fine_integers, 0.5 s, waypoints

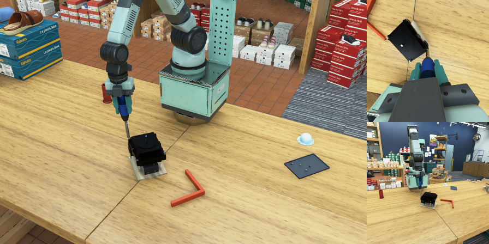R 410 -83 232, 1 7 -100, 42 -91 -6, 33. Camera 1320 669 973, -72 -40 -57, -48 88 0
41002,-8280,23198,-30043,-6584,-352,3336

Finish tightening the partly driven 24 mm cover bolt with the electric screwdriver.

41383,-6187,27338,-30185,-6608,-261,0
